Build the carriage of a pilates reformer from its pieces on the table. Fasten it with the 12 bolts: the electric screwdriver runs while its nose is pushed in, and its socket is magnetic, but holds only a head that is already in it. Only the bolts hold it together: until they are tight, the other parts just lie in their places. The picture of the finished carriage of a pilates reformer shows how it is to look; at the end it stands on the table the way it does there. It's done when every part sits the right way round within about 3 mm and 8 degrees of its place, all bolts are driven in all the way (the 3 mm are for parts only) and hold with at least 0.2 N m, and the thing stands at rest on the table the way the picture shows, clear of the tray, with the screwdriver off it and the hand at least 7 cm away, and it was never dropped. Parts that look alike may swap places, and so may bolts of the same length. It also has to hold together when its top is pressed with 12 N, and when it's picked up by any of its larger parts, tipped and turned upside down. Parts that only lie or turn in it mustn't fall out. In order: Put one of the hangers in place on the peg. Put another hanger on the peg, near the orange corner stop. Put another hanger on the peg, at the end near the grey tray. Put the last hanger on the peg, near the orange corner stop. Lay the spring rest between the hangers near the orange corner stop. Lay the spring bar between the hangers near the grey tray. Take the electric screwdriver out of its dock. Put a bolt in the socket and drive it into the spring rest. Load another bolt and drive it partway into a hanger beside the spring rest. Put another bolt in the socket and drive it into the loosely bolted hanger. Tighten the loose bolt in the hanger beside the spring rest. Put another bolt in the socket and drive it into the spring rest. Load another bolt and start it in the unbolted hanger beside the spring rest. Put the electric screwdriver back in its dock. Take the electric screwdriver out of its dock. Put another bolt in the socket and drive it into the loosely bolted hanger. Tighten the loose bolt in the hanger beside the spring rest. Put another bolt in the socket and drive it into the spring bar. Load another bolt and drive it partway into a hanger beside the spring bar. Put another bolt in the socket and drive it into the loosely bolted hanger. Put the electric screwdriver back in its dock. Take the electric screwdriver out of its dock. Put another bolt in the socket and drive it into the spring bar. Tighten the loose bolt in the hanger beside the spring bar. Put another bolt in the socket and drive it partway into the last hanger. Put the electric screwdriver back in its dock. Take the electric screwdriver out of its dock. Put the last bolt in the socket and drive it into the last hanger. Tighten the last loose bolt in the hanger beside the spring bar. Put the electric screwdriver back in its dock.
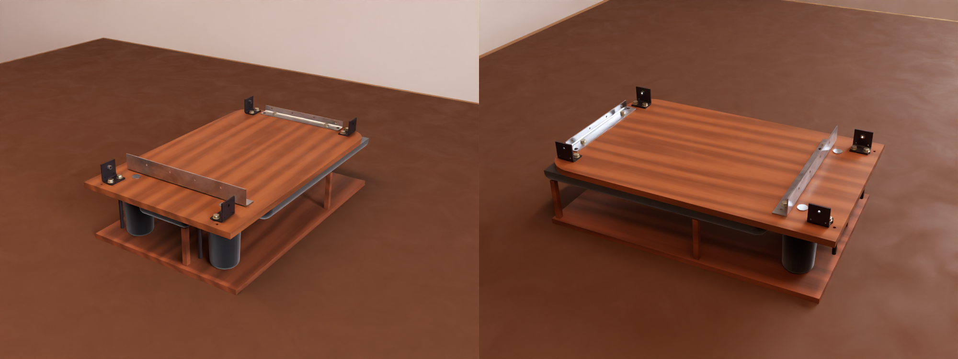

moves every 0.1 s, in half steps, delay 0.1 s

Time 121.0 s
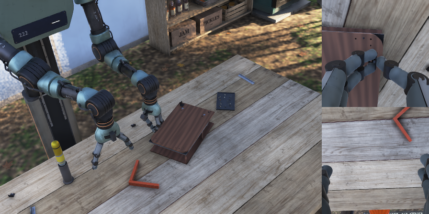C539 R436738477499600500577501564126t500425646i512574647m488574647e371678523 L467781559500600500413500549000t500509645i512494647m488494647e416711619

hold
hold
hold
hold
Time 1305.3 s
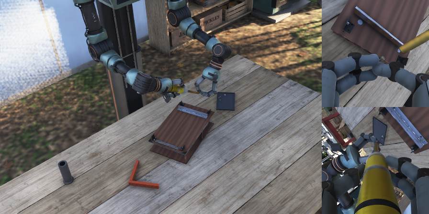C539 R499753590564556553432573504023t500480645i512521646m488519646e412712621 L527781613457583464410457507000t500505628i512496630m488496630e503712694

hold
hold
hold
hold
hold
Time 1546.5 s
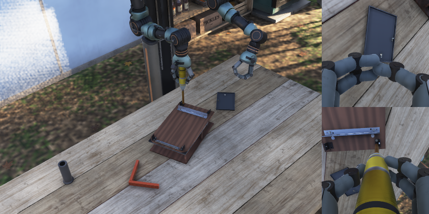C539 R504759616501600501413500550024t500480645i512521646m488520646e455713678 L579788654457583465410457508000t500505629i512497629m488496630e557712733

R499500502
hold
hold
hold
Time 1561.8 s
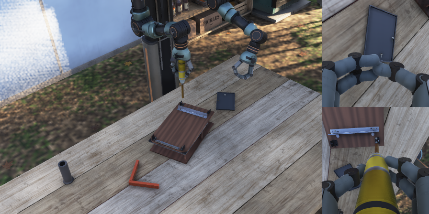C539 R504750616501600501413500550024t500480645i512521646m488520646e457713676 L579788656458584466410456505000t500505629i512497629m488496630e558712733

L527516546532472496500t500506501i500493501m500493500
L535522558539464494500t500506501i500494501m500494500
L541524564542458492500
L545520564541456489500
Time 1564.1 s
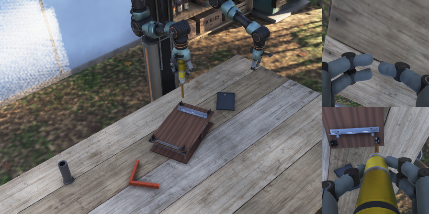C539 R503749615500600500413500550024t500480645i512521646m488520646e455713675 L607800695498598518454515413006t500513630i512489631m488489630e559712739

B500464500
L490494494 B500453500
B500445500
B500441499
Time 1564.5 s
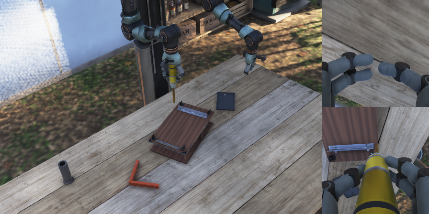C539 R487750602501600500413500550024t500480645i512521646m488520646e440713663 L591800683498598519454516413006t500513630i512489631m488489630e544712727

B500437499
B500438500
B501441500
B501446500
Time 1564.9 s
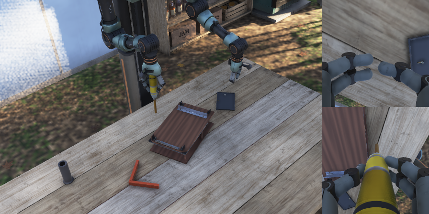C539 R466750585501600501414501550024t500480645i512521646m488520646e419713646 L570800665498598519454516413006t500513630i512489631m488489630e523712710

B500453500
B500464500
B500475500
B500488500
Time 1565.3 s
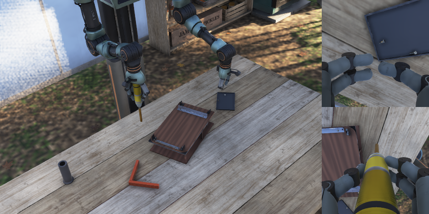C539 R452750574501600501414501550024t500480645i512521646m488520646e406713636 L556799654499598519454516413006t500513630i512489631m488489630e510712700

hold
hold
hold
hold
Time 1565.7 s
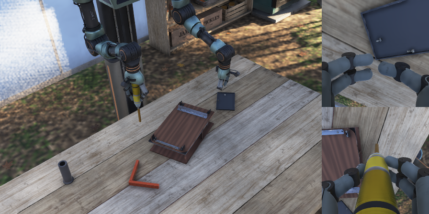C539 R453749575501600500413500550024t500480645i512521646m488520646e405713635 L557800655498598519454516413006t500513630i512489631m488489630e510712699

hold
hold
hold
hold
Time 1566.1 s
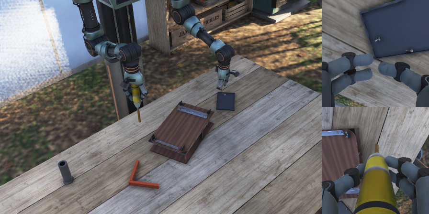C539 R452750574501600501414501550024t500480645i512521646m488520646e405713635 L556800654498598519454516413006t500513630i512489631m488489630e509712699

hold
hold
hold
hold
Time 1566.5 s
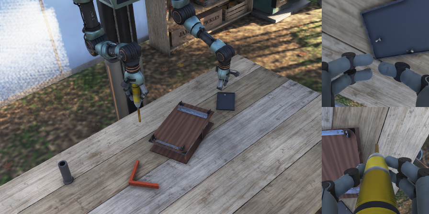C539 R452750574501600500413500550024t500480645i512521646m488520646e405713635 L556800655498598519454516413006t500513630i512489631m488489630e509712699

hold
hold
hold
hold
hold
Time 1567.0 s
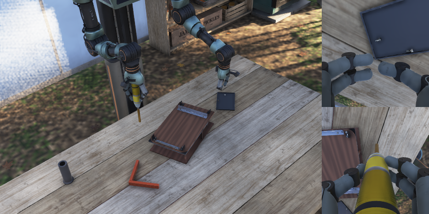C539 R452750574501600500413500550024t500480645i512521646m488520646e405713635 L556800655498598519454516413006t500513630i512489631m488489630e509712699

hold
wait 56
L499504502
L504520502
L508534501
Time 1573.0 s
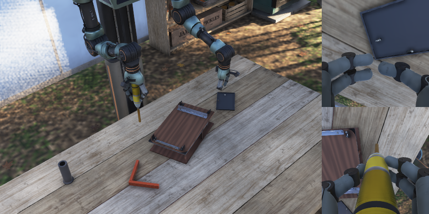C539 R452750574501600500414500550024t500480645i512521646m488520646e405713635 L556801655498598519454516413006t500513630i512489631m488489630e510712698

L509544504
L507544503498500499500
L506536502
L501524503
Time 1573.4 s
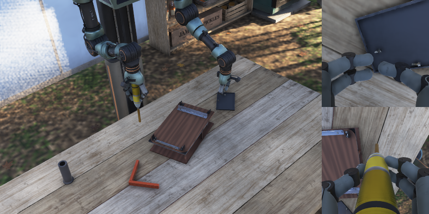C539 R452750574501600500413500550024t500480645i512521646m488520646e405713635 L558811655498598518454516413006t500513630i512489631m488489630e515710693

L499516502
L497510501t500494500i500505500m500505500
L500504500
L498502504t500495500i500505500m500505500
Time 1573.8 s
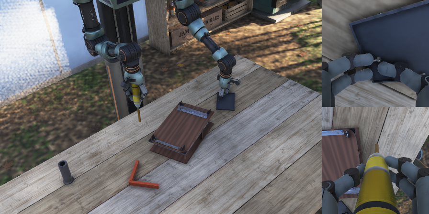C539 R452750574501600500414501550024t500480645i512521646m488520646e405713635 L559814655498598518454515413001t500509629i512491631m488491630e516709691

Lt500501500i500501500m500501500
Lt500499499i500502499m500502499
Lt500497498i500504498m500503498
Lt500495497m500503498
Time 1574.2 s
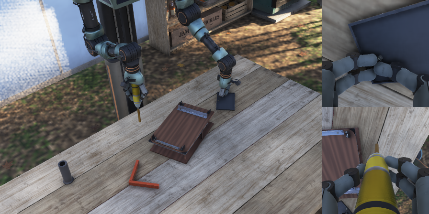C539 R452750574501600500413500550024t500480645i512521646m488520646e405713635 L559814655499598518454515413000t500506628i512495630m488495630e516710691

Lt500496498
Lt500499500i500501500m500501500
hold
hold
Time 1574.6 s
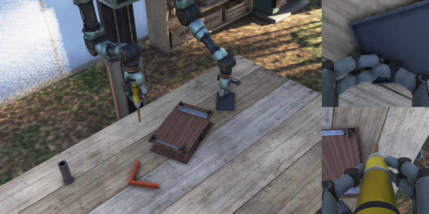C539 R452750574501600500413500550024t500480645i512521646m488520646e405713635 L559814655499598518454515413000t500504627i512496629m488495629e516710691

hold
hold
hold
hold
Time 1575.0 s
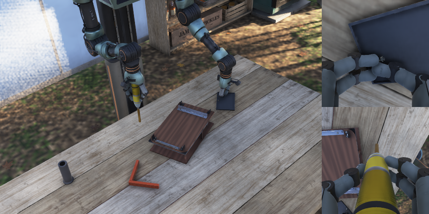C539 R452750574501600500414500550024t500480645i512521646m488520646e405713635 L559814655499598518454515413000t500504627i512496629m488495629e516710691

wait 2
L499496502
L499490502
L497482501
L495476502
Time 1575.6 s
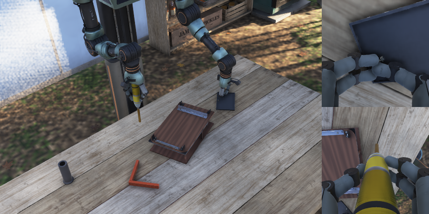C539 R452750574501600501413500550024t500480645i512521646m488520646e405713635 L559813655498598518454515413000t500504628i512496630m488495630e515710692

L491476505
L493476506
L494482504
hold
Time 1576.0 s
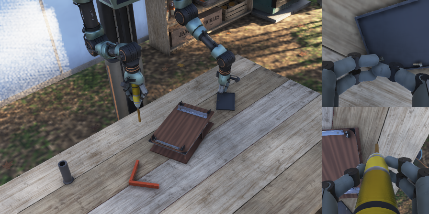C539 R452750574501600500413500550024t500480645i512521646m488520646e405713635 L557808656499598518454515413000t500504628i512496630m488495630e512711696

hold
hold
hold
hold
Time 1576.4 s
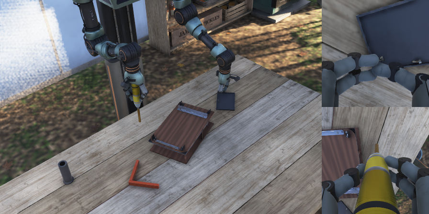C539 R452750574501600500413500550024t500480645i512521646m488520646e405713635 L557808656498598518454515413000t500504628i512496630m488495630e512711696

hold
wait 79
R503494503501498498500 L495496496497502501500
R513486505505490493500 L486490486493510506500
R529484508511480485500 L475482470488520513500
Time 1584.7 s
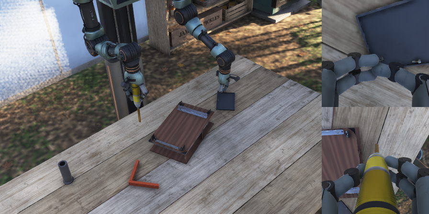C539 R453749575502600501413501549024t500480645i512521646m488520646e406713634 L557807655498599517453514413000t500504628i512496630m488495630e511711697

R549494514514468476500 L462474450480532518500
R561504519520462467500 L453468435471542523500
R567506521520462461500 L451464434469546522500
R570502525519462458500 L452462433466546520500
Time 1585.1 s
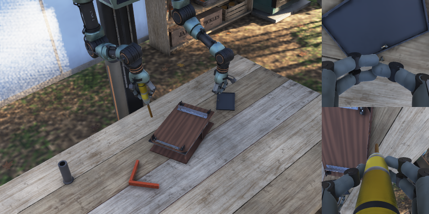C539 R465749578520597516405515527024t500480645i512521646m488520646e406713628 L548802643486599502431492428000t500504628i512496630m488495630e509712696

R570500529521464455500 L451458430463546517500
R570498529521468450500 L454454433462546514500
R570496529520474447500i500479492 L455452436460546514500
R572498530518478447500 L457452437459544511500
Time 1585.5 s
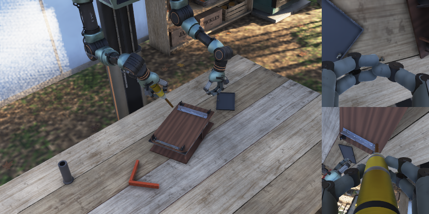C539 R481749584544581538411545507024t500480645i512521646m488520646e406713623 L537792627471594483413467463000t500504628i512496630m488495630e506712695

R574504526515484448500 L459450442458542508500
R564512522514492456500 L462454452461538506500
R543518518509496473500 L473470467471528503500
R521516513503500488500 L484484481482516501500
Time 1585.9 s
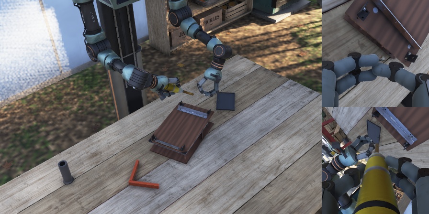C539 R496751589563558551430572505023t500480645i512521646m488520646e410712621 L528783615459585467410457501000t500504628i512496630m488495630e504712694

hold
L496496498497502501500
hold
hold
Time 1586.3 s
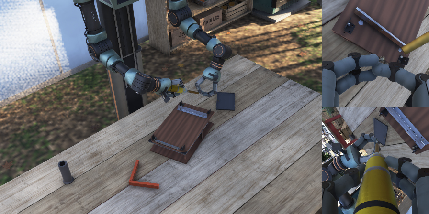C539 R498753590565555551433574506023t500480645i512521646m488520646e411712622 L527781613457583465410456508000t500504628i512496630m488495630e505712693

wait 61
Ri500478492
hold
hold
hold
hold
hold
hold
hold
hold
R501500503i500479492
R507504505
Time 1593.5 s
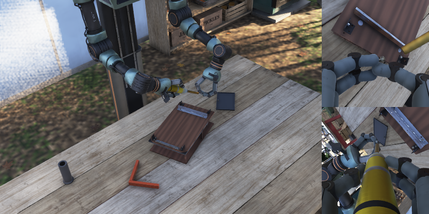C539 R498753590565556551433574506023t500480645i512521646m488520646e411712622 L527781613456583465410456508000t500504628i512496630m488495630e505712693

R512508507
R515510506
R513508505
R508504506
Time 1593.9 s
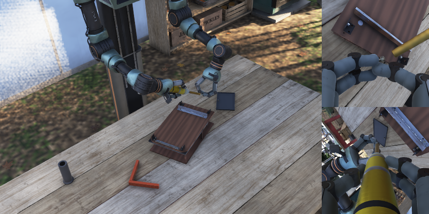C539 R501755591565555552433574506023t500480645i512521646m488520646e414712623 L527781613456583465410456508000t500504628i512496630m488495630e505712693

R504502506
L498496504
hold
hold
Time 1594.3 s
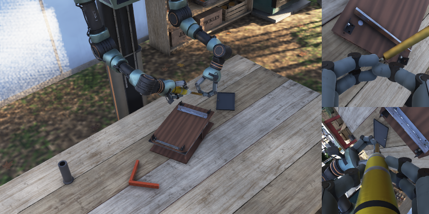C539 R502756592565555551433574506023t500480645i512521646m488520646e414712623 L527781613456583465410456508000t500504628i512496630m488495630e505712693

hold
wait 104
R498494504
hold
hold
